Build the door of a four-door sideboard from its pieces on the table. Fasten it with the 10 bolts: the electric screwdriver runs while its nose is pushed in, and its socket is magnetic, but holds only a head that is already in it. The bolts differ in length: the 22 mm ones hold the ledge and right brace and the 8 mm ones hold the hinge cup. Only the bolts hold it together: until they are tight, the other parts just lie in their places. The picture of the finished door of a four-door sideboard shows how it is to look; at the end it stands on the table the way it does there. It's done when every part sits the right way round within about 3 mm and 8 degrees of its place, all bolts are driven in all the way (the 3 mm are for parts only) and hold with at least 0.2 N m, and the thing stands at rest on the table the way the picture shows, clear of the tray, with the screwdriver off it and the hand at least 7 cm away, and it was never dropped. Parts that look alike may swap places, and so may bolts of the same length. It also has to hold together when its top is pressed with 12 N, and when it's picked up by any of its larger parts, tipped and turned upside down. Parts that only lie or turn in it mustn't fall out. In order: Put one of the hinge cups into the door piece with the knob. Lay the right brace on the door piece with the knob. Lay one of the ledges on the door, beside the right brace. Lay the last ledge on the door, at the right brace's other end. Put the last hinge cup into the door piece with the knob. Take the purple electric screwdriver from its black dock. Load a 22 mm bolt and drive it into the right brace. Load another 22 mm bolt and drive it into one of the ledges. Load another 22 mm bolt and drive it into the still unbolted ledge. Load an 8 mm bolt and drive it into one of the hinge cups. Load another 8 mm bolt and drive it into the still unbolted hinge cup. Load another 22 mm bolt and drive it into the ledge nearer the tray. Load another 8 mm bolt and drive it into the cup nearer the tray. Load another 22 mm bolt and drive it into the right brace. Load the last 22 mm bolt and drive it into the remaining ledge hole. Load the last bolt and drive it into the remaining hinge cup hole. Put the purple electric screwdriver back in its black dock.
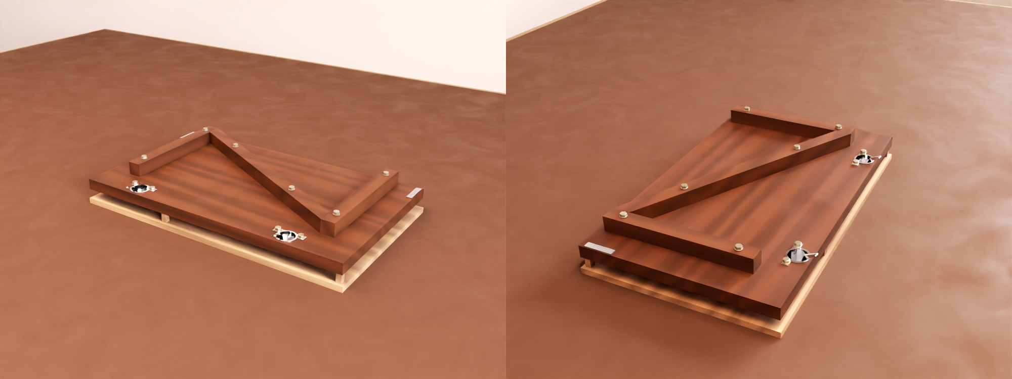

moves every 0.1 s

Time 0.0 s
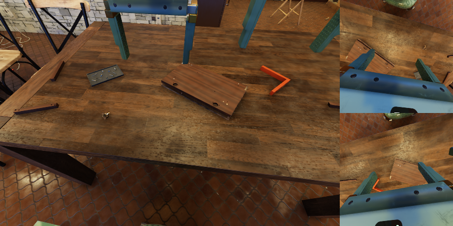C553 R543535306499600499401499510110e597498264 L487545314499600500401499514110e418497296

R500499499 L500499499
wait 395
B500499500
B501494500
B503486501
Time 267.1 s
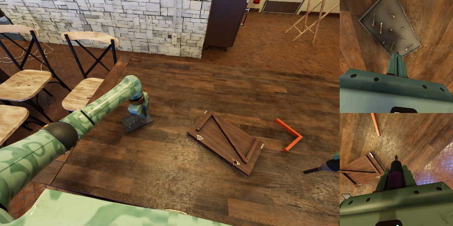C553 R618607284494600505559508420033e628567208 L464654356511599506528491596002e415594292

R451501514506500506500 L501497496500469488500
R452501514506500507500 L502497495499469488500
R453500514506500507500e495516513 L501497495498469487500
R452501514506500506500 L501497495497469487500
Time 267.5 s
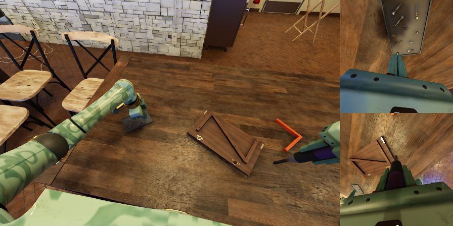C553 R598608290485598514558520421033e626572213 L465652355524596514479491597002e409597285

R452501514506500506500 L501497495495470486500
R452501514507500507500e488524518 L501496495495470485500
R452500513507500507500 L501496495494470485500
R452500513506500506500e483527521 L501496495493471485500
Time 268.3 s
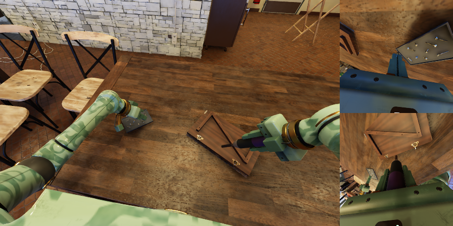C553 R557610301469590530553542426033e612593230 L464649351548584526417534543002e404604270

R451501514506500507500 L502496495489474482500
R450500514506500506500e463526518 L502496495488475482500
R451499514506500506500 L501495495487476481500
R451499513506500506500 L501495494486477480500
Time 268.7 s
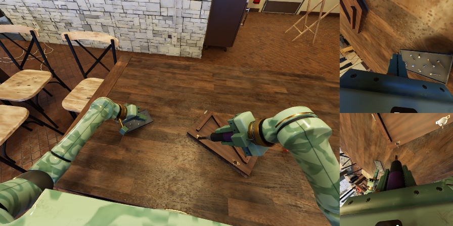C553 R536610307461584537548553430033e597604238 L465647349559574532421562502002e404608262

R451500512506500506500e458521509 L501495494485478480500
R450500513507500507500 L501495495484479480500
R450501513507500507500 L501495495484479479500
R450501513506500506500 L501495494483480479500e506508483
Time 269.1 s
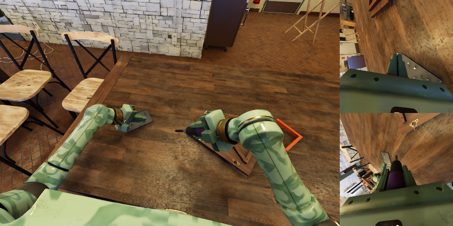C553 R514611313454577544543563436033e579611241 L465646346569563537449578463002e405610255

R451501513506500506500 L500495494483481479500
R452500512506500506500e464507502 L501495495483483479500
R456500509506500506500 L501495496483485479500
R462500507505500505500 L501496496485488482500
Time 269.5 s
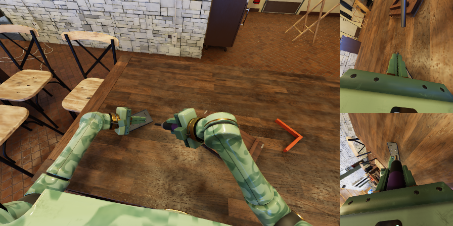C553 R494612318448569550537571441033e564614243 L466644344576550541487574434002e407612249

R474500506504500504500 L500497497490491488500
R485499504 L500498498494495493500
R493499501501500501500
hold
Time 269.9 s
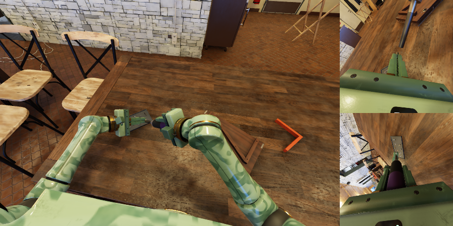C553 R486612320446565553535575443033e559614244 L466643343579545543502567426002e407613247

L500499500500500500500
hold
hold
L500500499
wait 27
L500499499
L500497497
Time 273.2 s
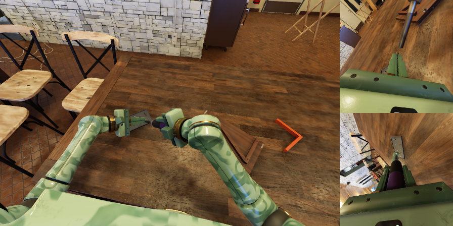C553 R486612320446565553535575443033e559614244 L466643343579545543502567426002e407613247

L500494495
L500492493
L501492492
L501494494
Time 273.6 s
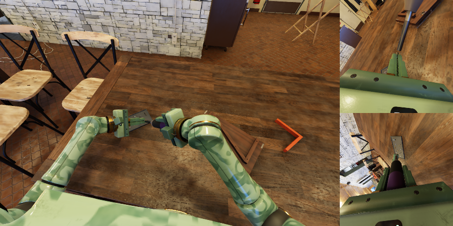C553 R486612320446565553535575443033e559614244 L466640340578545543502567426002e406612245

L501496496
L501497498
L501498498499501501500
L502498498497504503500
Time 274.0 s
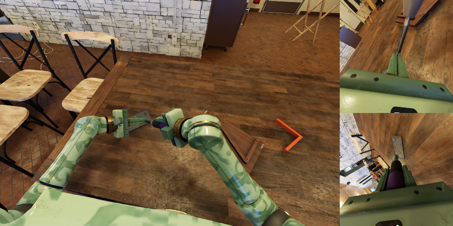C553 R486612320446565553535575443033e559614244 L466639339578546542502567425002e405612244

L502498498494508506500
L501499499492511508500
R500500500 L501499499490512509500e490488532
L500498499490512510500
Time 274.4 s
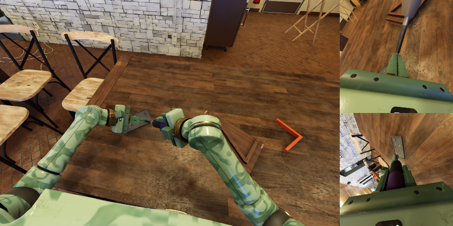C553 R486612319446565553535575444033e559614244 L467640338577558525484557419002e400608255

L500498499491510509500
L500498499496504504500
L501498499501499499500
L502497498
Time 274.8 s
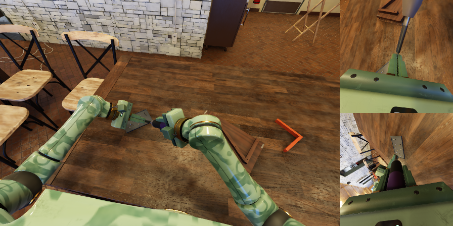C553 R486612319445565553535575443033e560614244 L466639338574565516474550417002e398605261

hold
hold
hold
hold
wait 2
